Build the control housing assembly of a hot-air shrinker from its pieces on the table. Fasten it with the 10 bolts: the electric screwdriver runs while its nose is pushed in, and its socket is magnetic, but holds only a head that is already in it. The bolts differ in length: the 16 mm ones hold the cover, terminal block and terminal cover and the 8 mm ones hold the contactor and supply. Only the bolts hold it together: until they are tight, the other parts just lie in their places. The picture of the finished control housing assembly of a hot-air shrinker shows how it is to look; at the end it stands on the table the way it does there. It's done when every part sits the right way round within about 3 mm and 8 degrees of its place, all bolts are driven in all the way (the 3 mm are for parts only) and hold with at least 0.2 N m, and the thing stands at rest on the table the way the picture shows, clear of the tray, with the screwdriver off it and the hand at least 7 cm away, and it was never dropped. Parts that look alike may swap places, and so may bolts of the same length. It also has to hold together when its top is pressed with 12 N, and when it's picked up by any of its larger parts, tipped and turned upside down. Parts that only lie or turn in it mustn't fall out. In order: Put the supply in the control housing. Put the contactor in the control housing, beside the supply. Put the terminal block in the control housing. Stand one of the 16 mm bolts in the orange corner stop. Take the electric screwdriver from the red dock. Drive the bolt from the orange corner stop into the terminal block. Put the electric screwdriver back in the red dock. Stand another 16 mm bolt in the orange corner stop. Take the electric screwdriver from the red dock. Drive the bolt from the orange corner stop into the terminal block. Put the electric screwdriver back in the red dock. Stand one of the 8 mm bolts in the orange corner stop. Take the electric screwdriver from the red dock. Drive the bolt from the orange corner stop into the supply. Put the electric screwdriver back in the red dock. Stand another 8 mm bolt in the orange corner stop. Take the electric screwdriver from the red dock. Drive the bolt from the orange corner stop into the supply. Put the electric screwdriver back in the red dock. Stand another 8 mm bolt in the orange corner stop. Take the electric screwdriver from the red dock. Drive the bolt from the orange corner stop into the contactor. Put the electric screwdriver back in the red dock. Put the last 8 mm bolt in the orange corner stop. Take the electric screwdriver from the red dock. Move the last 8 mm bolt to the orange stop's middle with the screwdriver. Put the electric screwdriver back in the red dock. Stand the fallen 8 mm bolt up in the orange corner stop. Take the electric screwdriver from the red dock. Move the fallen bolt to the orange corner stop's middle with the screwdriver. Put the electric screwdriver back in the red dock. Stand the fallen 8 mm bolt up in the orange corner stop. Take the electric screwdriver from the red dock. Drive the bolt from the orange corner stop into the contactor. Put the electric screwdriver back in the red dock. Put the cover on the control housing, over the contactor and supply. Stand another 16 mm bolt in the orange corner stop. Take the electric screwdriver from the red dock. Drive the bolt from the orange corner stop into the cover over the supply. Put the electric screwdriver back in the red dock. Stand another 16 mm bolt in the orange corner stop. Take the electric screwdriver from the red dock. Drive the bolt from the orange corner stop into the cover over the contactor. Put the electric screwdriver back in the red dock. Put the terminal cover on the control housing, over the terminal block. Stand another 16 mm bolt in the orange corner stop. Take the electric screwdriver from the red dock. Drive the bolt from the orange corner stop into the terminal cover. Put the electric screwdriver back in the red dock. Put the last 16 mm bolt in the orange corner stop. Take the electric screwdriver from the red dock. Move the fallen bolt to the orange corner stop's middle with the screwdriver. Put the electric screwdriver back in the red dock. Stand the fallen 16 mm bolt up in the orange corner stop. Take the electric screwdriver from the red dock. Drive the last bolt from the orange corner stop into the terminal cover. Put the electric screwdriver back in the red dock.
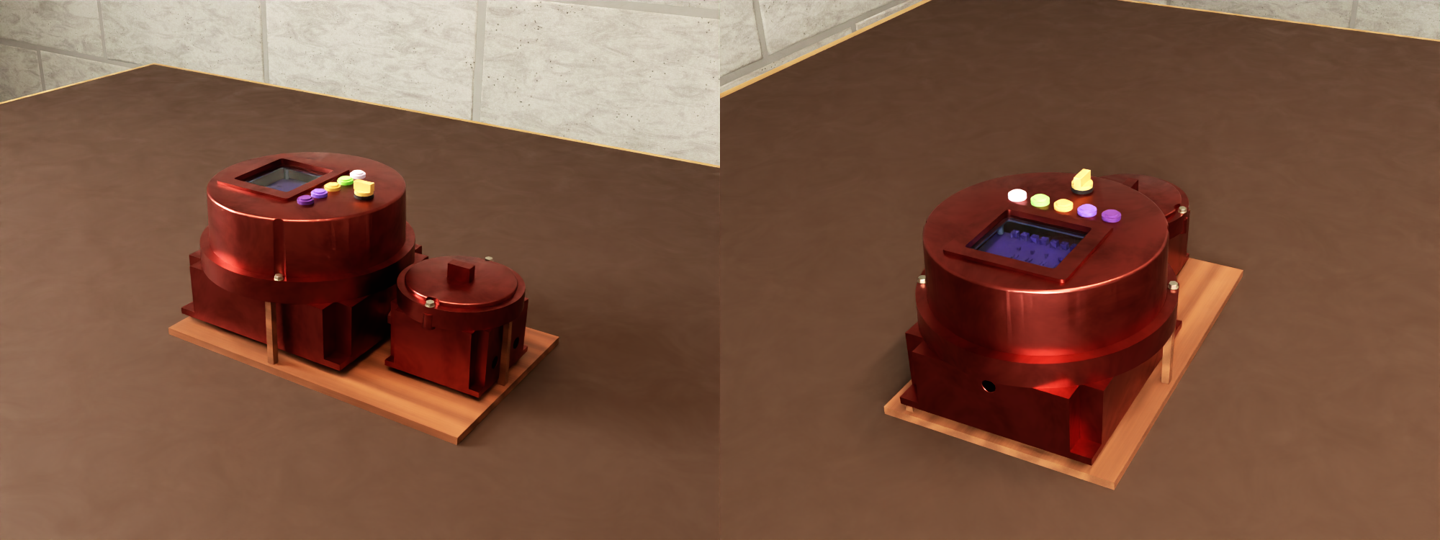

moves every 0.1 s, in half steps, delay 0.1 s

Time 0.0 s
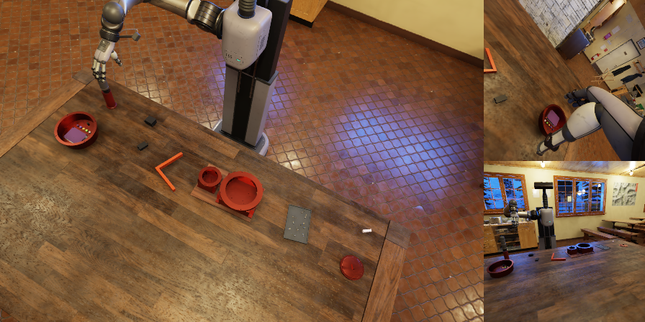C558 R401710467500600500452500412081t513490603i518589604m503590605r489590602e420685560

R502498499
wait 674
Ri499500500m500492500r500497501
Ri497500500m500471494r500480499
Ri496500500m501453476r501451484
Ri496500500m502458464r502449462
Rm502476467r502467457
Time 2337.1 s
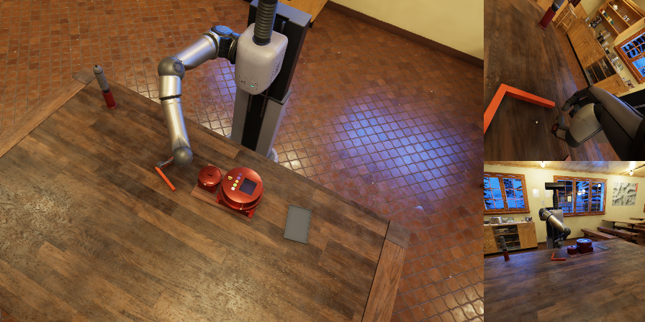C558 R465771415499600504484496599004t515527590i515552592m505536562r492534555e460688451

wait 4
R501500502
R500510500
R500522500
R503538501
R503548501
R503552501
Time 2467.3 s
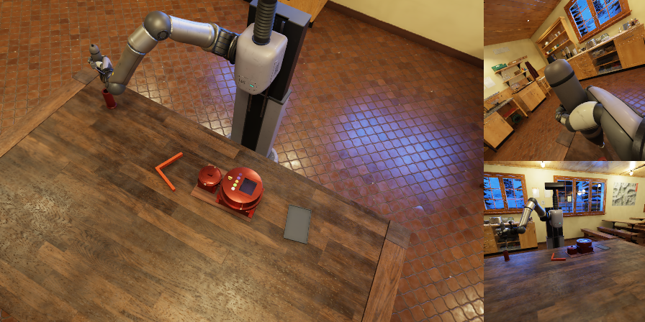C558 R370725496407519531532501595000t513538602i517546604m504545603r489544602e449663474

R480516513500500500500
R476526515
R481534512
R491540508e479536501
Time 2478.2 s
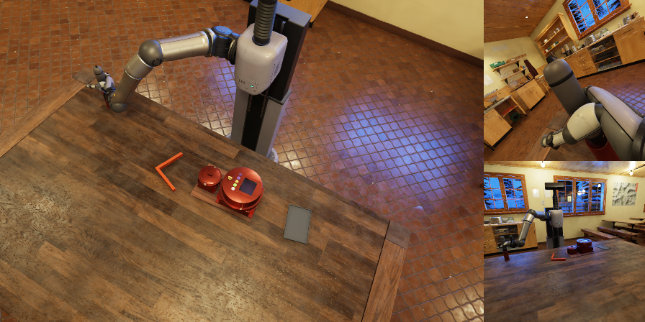C558 R365754498407518531532500595070t512498605i517581605m504581605r489581602e441689471

R534498491
R556496484
R573496478
R585498473e525470475
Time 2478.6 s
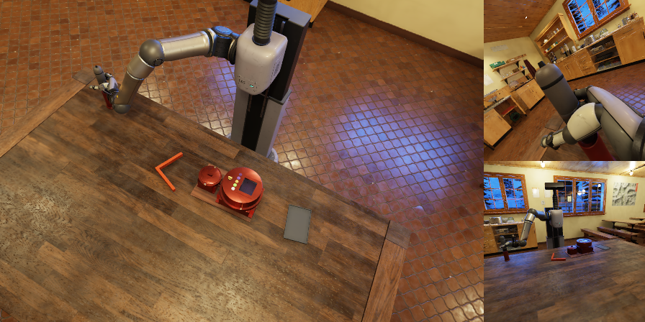C558 R370754497407518531532500595070t512498604i517581605m504581605r489581602e442687469

R581500475
R567498482
R546498488
R526498493
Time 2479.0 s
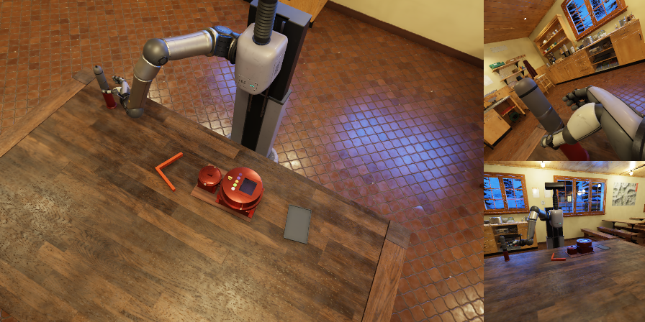C558 R384754492407518531532500595070t512498604i517581605m504581605r489581602e447682465

R512498497
hold
hold
hold
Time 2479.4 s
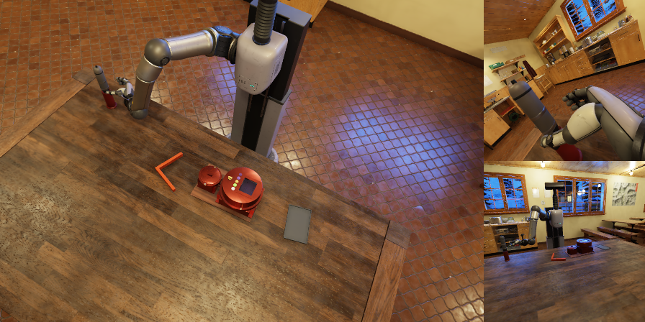C558 R387754491407518531532500595070t512498604i517581605m504581605r489581602e448681463

hold
hold
hold
hold
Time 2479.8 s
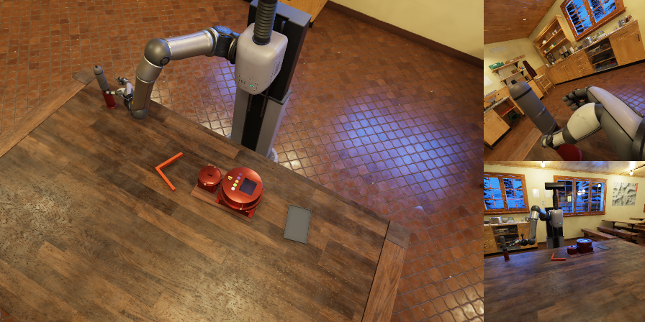C558 R387754491407518531532500595070t512498604i517581605m504581605r489581602e448681463

hold
hold
hold
hold
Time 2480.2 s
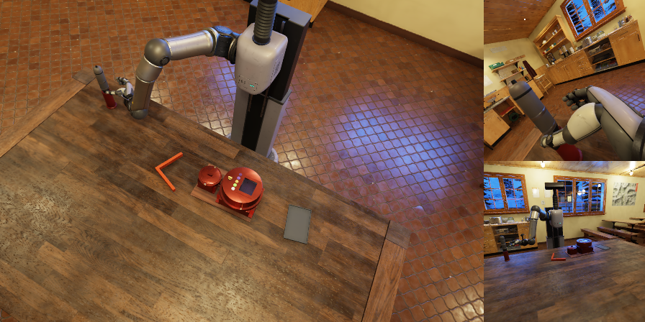C558 R387754491407518531532500595070t512498604i517581605m504581605r489581602e448681463

done
